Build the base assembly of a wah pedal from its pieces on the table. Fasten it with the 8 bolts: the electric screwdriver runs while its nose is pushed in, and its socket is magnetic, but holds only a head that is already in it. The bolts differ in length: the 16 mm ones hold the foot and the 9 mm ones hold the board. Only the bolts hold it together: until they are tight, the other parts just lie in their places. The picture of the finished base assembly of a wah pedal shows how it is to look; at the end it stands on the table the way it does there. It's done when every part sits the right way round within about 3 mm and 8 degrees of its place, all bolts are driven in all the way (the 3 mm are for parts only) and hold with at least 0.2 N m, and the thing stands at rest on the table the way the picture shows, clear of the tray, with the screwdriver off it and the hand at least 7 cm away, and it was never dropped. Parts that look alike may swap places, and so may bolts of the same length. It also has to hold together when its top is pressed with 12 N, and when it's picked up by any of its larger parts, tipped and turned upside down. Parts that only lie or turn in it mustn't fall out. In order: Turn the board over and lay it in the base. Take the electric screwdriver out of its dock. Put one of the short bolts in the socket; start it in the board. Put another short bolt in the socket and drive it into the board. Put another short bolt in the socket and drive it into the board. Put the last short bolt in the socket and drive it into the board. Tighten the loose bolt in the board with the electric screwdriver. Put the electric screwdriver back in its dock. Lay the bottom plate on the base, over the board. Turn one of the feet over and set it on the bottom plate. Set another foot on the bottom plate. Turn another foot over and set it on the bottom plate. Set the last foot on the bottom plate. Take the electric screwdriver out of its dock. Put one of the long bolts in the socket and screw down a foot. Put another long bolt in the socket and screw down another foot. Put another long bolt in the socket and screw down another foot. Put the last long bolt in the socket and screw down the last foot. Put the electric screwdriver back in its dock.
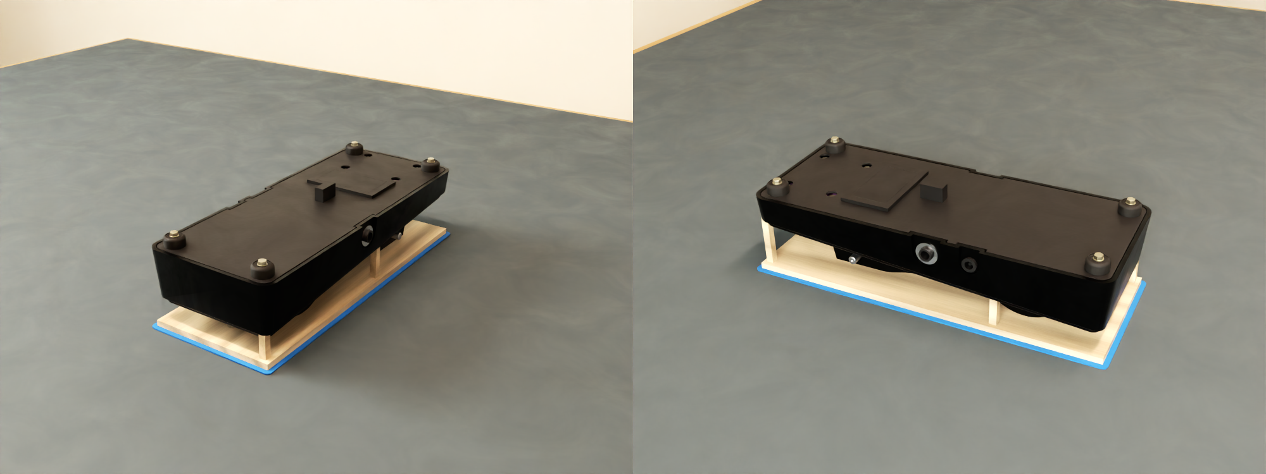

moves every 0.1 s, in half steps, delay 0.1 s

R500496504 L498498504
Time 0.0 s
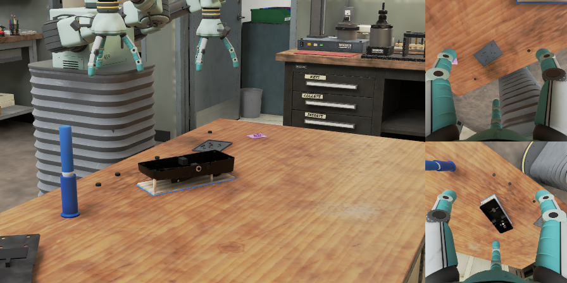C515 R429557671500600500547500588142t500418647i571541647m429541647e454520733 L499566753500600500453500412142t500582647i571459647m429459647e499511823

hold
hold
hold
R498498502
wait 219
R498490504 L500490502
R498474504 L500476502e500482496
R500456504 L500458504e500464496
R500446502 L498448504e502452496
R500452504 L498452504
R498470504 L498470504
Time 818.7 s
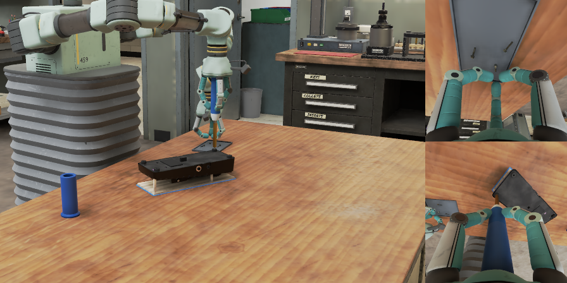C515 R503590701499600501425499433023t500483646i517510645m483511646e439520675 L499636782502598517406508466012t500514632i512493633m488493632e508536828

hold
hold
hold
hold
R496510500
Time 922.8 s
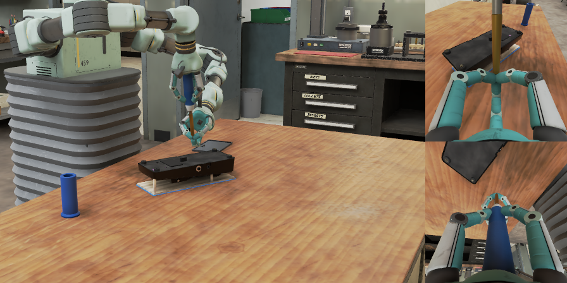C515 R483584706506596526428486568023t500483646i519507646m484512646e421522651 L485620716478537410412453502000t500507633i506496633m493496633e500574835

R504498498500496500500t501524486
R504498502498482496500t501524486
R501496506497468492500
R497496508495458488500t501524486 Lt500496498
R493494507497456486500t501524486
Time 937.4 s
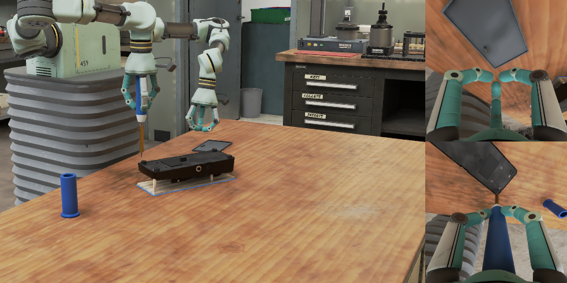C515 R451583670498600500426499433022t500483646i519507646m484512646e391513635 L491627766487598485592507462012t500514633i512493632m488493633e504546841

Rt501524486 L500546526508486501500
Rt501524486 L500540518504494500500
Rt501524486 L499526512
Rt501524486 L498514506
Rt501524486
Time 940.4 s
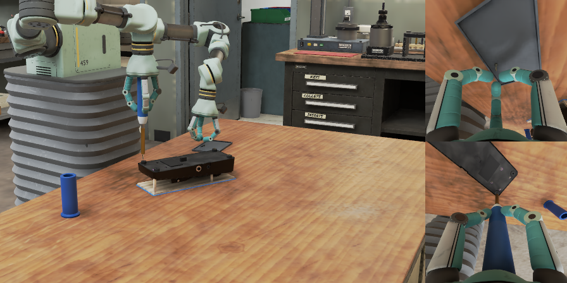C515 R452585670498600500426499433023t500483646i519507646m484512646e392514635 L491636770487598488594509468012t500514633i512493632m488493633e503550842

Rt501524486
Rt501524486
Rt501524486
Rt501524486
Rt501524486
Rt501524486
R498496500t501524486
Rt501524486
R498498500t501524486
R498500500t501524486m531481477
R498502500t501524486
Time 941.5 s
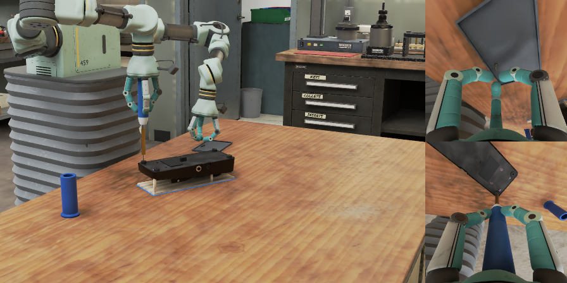C515 R452585669498600500426499433022t500483646i519507646m484512646e392514635 L491636770487598488594509468012t500514633i512493632m488493633e503550842

R498504498t501524486
R496502498t501524486
R496502498t501524486
Rt501524486
R496500500t501524486
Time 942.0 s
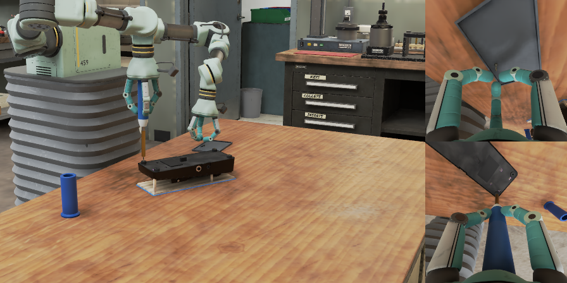C515 R452587669498600500426499433022t500483646i519507646m484512646e392515634 L491636770487598488594509468012t500514633i512493632m488493633e503550842

R498500500t501524486
R498502500t501524486
R498504502t501524486
R498504502t501524486
R498504502t501524486
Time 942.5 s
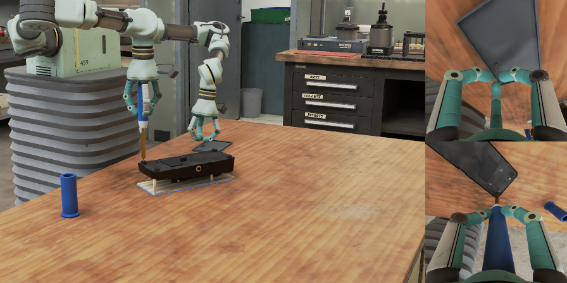C515 R452588669498600500426499433022t500483646i519507646m484512646e393516634 L491636770487598488594509468012t500514633i512493632m488493633e503550842

R498502500t501524486
R498502500t501524486
R498496500t501524486
Rt501524486
Rt501524486
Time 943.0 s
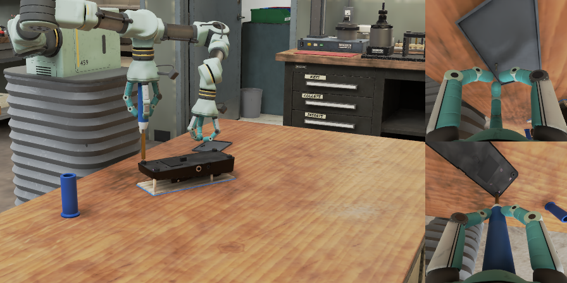C515 R452588669498600500426499433022t500483646i519507646m484512646e393516634 L491636770487598488594509468012t500514633i512493632m488493633e503550842

Rt501524486
Rt501524486
Rt501524486
Rt501524486
Rt501524486
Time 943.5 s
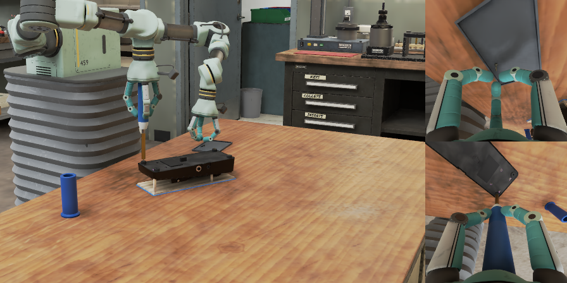C515 R452588669498600500426499433022t500483646i519507646m484512646e393516634 L491636770487598488594509468012t500514633i512493632m488493633e503550842

Rt501524486
Rt501524486
Rt501524486
Rt501524486
Rt501524486
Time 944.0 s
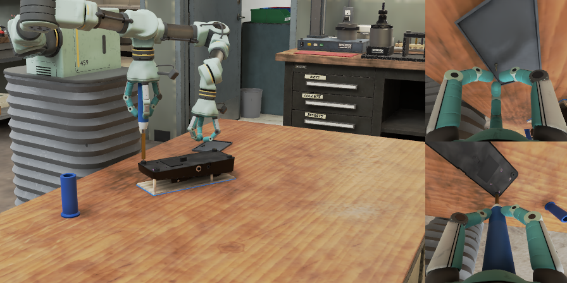C515 R452588669498600500426499433022t500483646i519507646m484512646e393516634 L491636770487598488594509468012t500514633i512493632m488493633e503550842

Rt501524486
Rt501524486
Rt501524486
Rt501524486
Rt501524486
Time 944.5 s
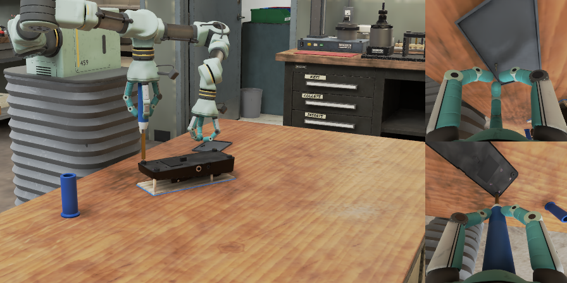C515 R452588669498600500426499433022t500483646i519507646m484512646e393516634 L491636770487598488594509468012t500514633i512493632m488493633e503550842

Rt501524486
Rt501524486
Rt501524486
Rt501524486
Rt501524486
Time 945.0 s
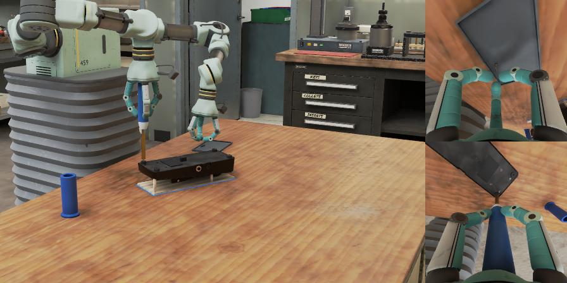C515 R452588669498600500426499433022t500483646i519507646m484512646e393516634 L491636770487598488594509468012t500514633i512493632m488493633e503550842

Rt501524486
Rt501524486
Rt501524486
Rt501524486
Rt501524486
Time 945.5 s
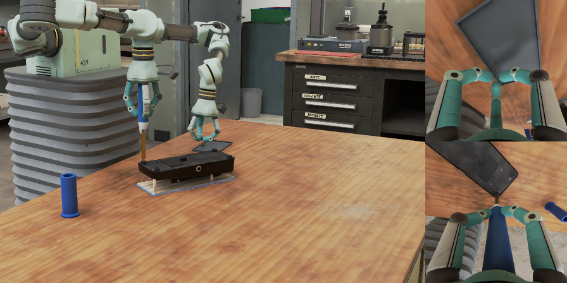C515 R452588669498600500426499433022t500483646i519507646m484512646e393516634 L491636770487598488594509468012t500514633i512493632m488493633e503550842

Rt501524486
Rt501524486
Rt501524486
Rt501524486
Rt501524486
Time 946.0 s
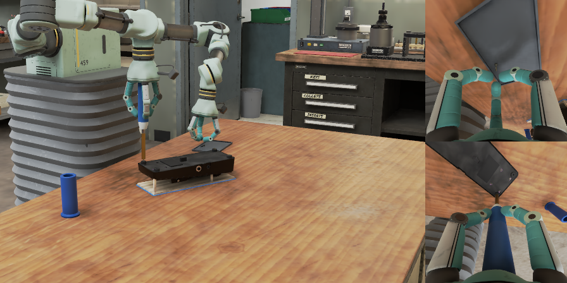C515 R452588669498600500426499433022t500483646i519507646m484512646e393516634 L491636770487598488594509468012t500514633i512493632m488493633e503550842

Rt501524486
Rt501524486
Rt501524486
Rt501524486
Rt501524486
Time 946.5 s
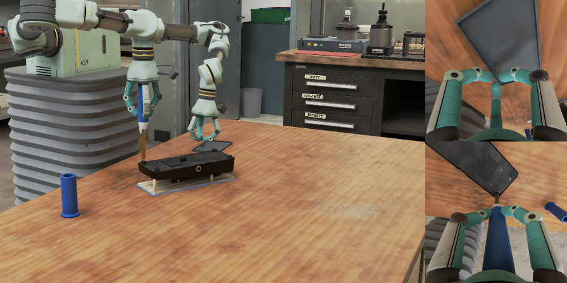C515 R452588669498600500426499433022t500483646i519507646m484512646e393516634 L491636770487598488594509468012t500514633i512493632m488493633e503550842

Rt501524486
Rt501524486
Rt501524486
Rt501524486
Rt501524486
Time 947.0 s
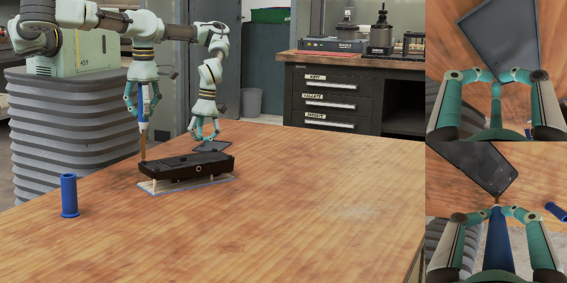C515 R452588669498600500426499433022t500483646i519507646m484512646e393516634 L491636770487598488594509468012t500514633i512493632m488493633e503550842

Rt501524486
Rt501524486
Rt501524486m531482478
Rt501524486
Rt501524486
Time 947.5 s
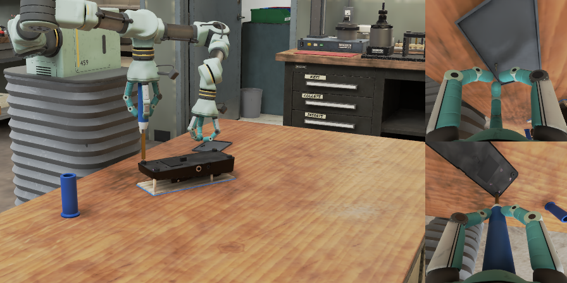C515 R452588669498600500426499433023t500483646i519507646m484512646e393516634 L491636770487598488594509468012t500514633i512493632m488493633e503550842

Rt501524486m531482477
Rt501524486
Rt501524486
Rt501524486
Rt501524486
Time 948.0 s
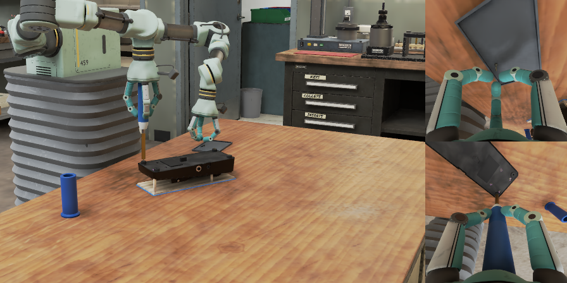C515 R452588669498600500426499433023t500483646i519507646m484512646e393516634 L491636770487598488594509468012t500514633i512493632m488493633e503550842

Rt501524486
Rt501524486
Rt501524486
Rt501524486
Rt501524486
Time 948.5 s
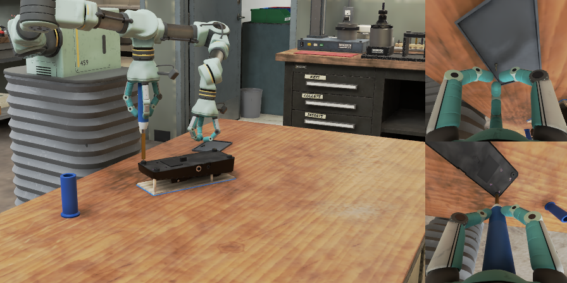C515 R452588669498600500426499433023t500483646i519507646m484512646e393516634 L491636770487598488594509468012t500514633i512493632m488493633e503550842

Rt501524486
Rt501524486
Rt501524486
R496498500t501524486
Rt501524486
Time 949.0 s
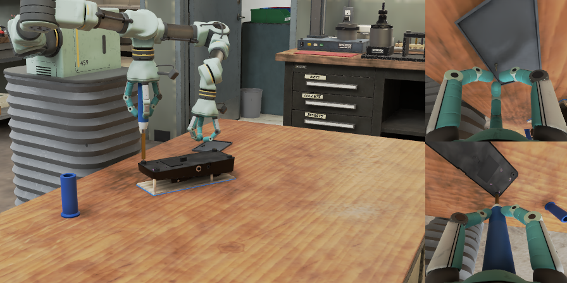C515 R452588669498600500426499433023t500483646i519507646m484512646e393516634 L491636770487598488594509468012t500514633i512493632m488493633e503550842

R496498502t501524486
Rt501524486
Rt501524486
R496498502t501524486
R494498499t501524486
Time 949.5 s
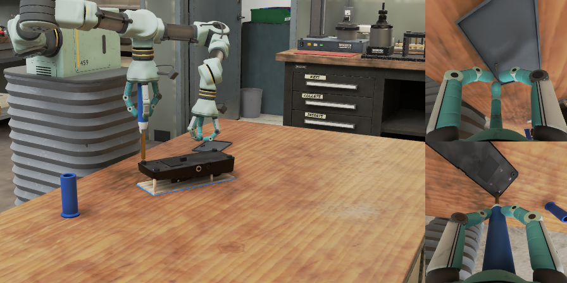C515 R452588669498600500426499433023t500483646i519507646m484512646e393516634 L491636770487598488594509468012t500514633i512493632m488493633e503550842

R494498498t501524486
R496498496t501524486
R500498498t501524486
R502498500t501524486
R502498502t501524486
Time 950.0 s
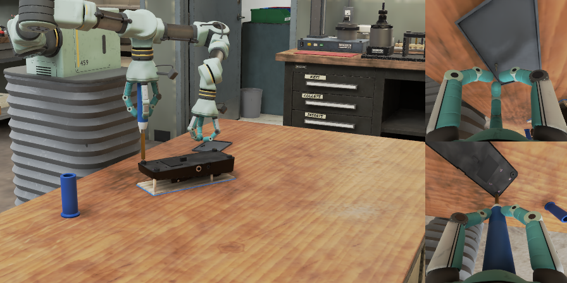C515 R452588669498600500426499433022t500483646i519507646m484512646e392516634 L491636770487598488594509468012t500514633i512493632m488493633e503550842

Rt501524486
R496498502t501524486
Rt501524486
Rt501524486
Rt501524486
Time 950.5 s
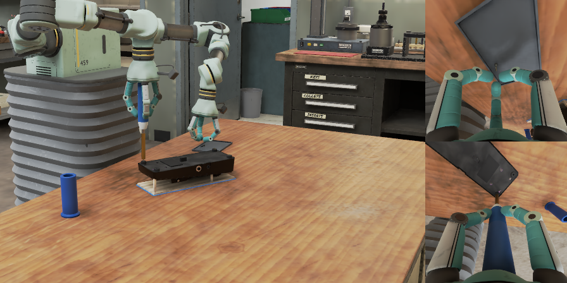C515 R452588669498600500426499433023t500483646i519507646m484512646e393516634 L491636770487598488594509468012t500514633i512493632m488493633e503550842

Rt501524486
Rt501524486
Rt501524486
Rt501524486
Rt501524486e502522494
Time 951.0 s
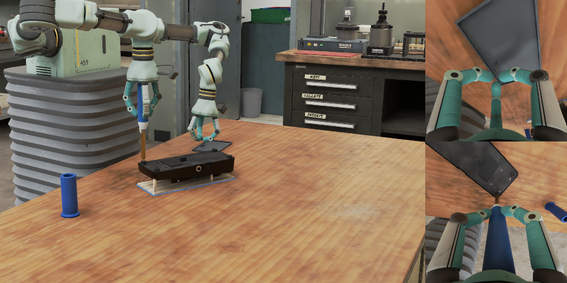C515 R452588669498600500426499433023t500483646i519507646m484512646e393516634 L491636770487598488594509468012t500514633i512493632m488493633e503550842

Rt501524486
Rt501524486
Rt501524486
Rt501524486
Rt501524486
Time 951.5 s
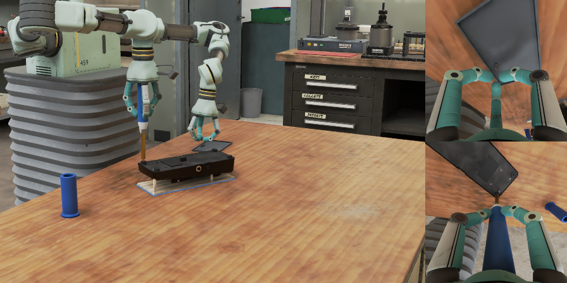C515 R452588669498600500426499433023t500483646i519507646m484512646e393519633 L491636770487598488594509468012t500514633i512493632m488493633e503550842

Rt501524486
Rt501524486
Rt501524486
Rt501524486
Rt501524486
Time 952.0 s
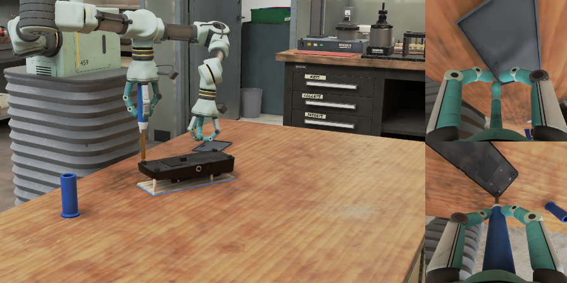C515 R452588669498600500426499433023t500483646i519507646m484512646e393519633 L491636770487598488594509468012t500514633i512493632m488493633e503550842

Rt501524486
Rt501524486
Rt501524486
Rt501524486
Rt501524486
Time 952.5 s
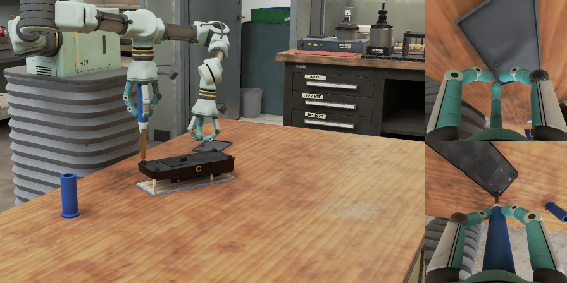C515 R452588669498600500426499433023t500483646i519507646m484512646e393519633 L491636770487598488594509468012t500514633i512493632m488493633e503550842

Rt501524486
Rt501524486
Rt501524486
Rt501524486i465486475
Rt501524486
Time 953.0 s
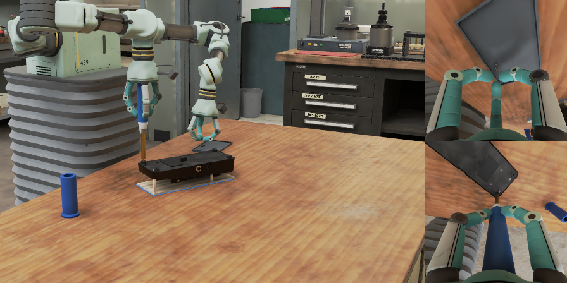C515 R452588669498600500426499433023t500483646i519507646m484512646e393519633 L491636770487598488594509468012t500514633i512493632m488493633e503550842

Rt501524486
Rt501524486
Rt501524486
Rt501524486
Rt501524486
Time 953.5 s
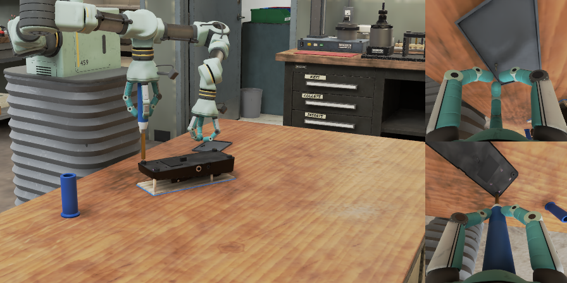C515 R452588669498600500426499433023t500483646i519507646m484512646e393519633 L491636770487598488594509468012t500514633i512493632m488493633e503550842

Rt501524486
Rt501524486
Rt501524486
Rt501524486
Rt501524486
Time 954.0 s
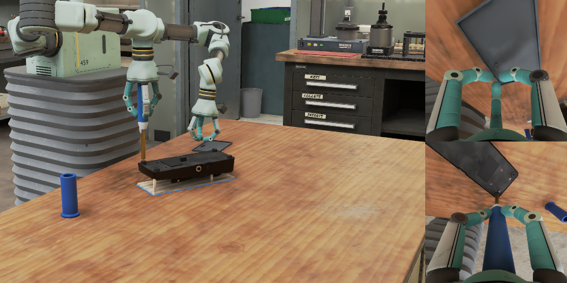C515 R452588669498600500426499433023t500483646i519507646m484512646e393519633 L491636770487598488594509468012t500514633i512493632m488493633e503550842

Rt501524486
Rt501524486
Rt501524486
Rt501524486m531481477
Rt501524486
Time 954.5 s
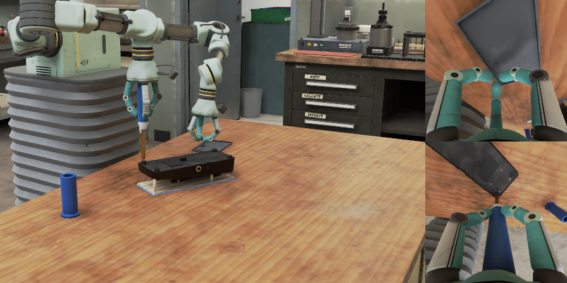C515 R452588669498600500426499433022t500483646i519507646m484512646e393519633 L491636770487598488594509468012t500514633i512493632m488493633e503550842

Rt501524486
Rt501524486
Rt501524486
Rt501524486
Rt501524486
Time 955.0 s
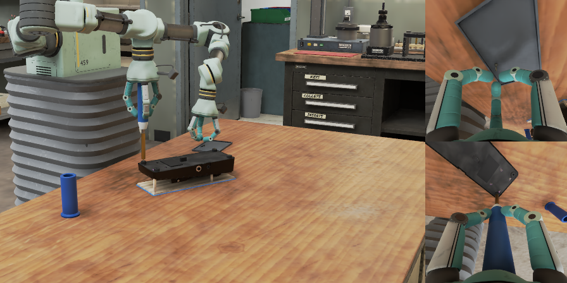C515 R452588669498600500426499433022t500483646i519507646m484512646e393519633 L491636770487598488594509468012t500514633i512493632m488493633e503550842

Rt501524486
Rt501524486
Rt501524486
Rt501524486
Rt501524486
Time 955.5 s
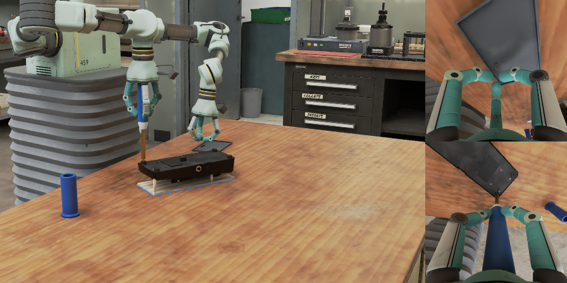C515 R452588669498600500426499433022t500483646i519507646m484512646e393519633 L491636770487598488594509468012t500514633i512493632m488493633e503550842

Rt501524486
Rt501524486
Rt501524486
Rt501524486
Rt501524486m531482477
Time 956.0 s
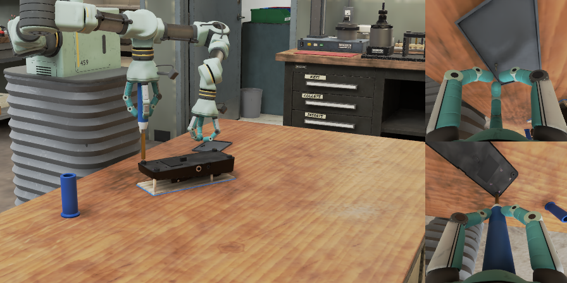C515 R452588669498600500426499433022t500483646i519507646m484512646e393519633 L491636770487598488594509468012t500514633i512493632m488493633e503550842

Rt501524486
Rt501524486
Rt501524486
Rt501524486
Rt501524486
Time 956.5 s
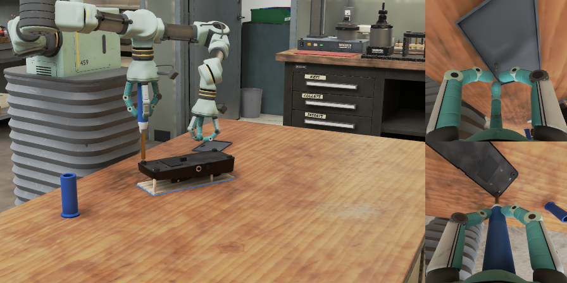C515 R452588669498600500426499433022t500483646i519507646m484512646e393519633 L491636770487598488594509468012t500514633i512493632m488493633e503550842

Rt501524486
Rt501524486
R498500500t501524486
R498506500t501524486
R498512500t501524486
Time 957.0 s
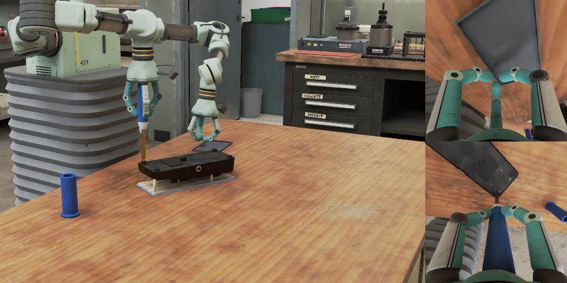C515 R452589669498600500426499433022t500483646i519507646m484512646e393519633 L491636770487598488594509468012t500514633i512493632m488493633e503550842

R496518500t501524486
R496518500t501524486
R496518500t501524486
Rt501524486
R496516498500500500500t501524486
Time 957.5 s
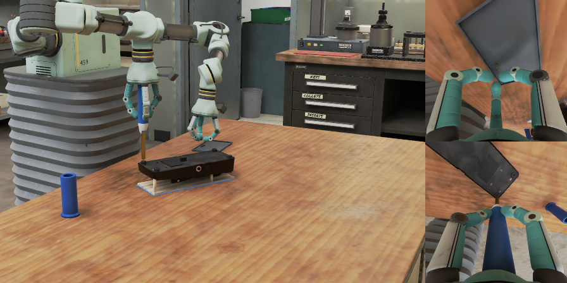C515 R452590669499600500426499433022t500483645i519507645m484512646e393520633 L491636770487598488594509468012t500514633i512493632m488493633e503550841

R496516498t500524485i467485477m531479476
hold
R496514498
R496508498
R496502498
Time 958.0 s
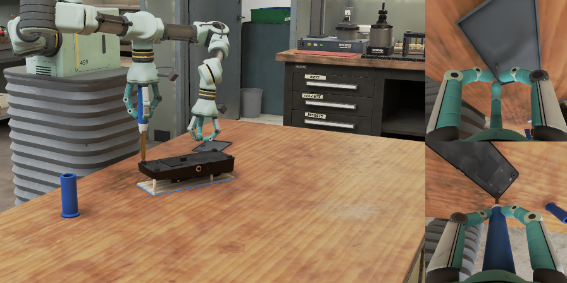C515 R452590669498600500426499433022t500483645i519507645m484512646e393520633 L491636770487598488594509468012t500514633i512493632m488493633e503550841

R496496498
R496492500t500525485
R496492500
R496494500
hold
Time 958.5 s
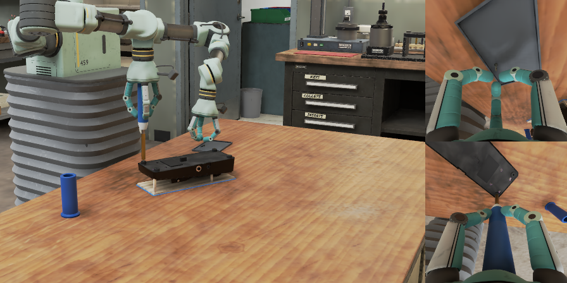C515 R452589669498600500426499433022t500483645i519507646m484512646e393519633 L491636770487598488594509468012t500514633i512493632m488493633e503550841

hold
hold
hold
hold
hold
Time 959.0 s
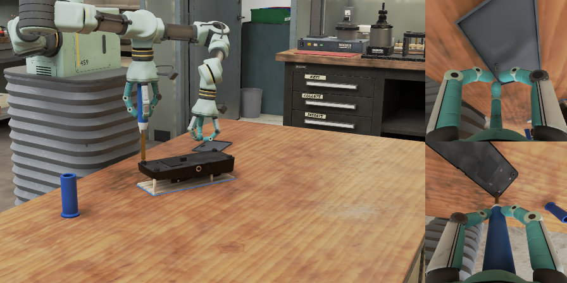C515 R452589669499600500426499433022t500483645i519507646m484512646e392519633 L491636770487598488594509468012t500514633i512493632m488493633e503550842

hold
hold
hold
hold
hold
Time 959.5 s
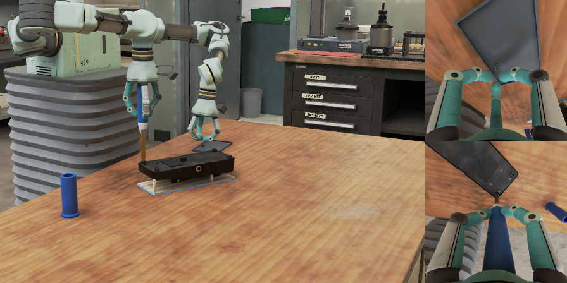C515 R452589669499600500426499433022t500483645i519507646m484512646e392519633 L491636770487598488594509468012t500514633i512493632m488493633e503550842

hold
hold
hold
hold
hold
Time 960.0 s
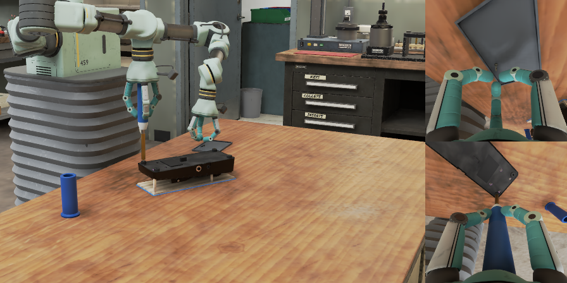C515 R452589669499600500426499433022t500483645i519507646m484512646e392519633 L491636770487598488594509468012t500514633i512493632m488493633e503550842

hold
hold
hold
hold
hold
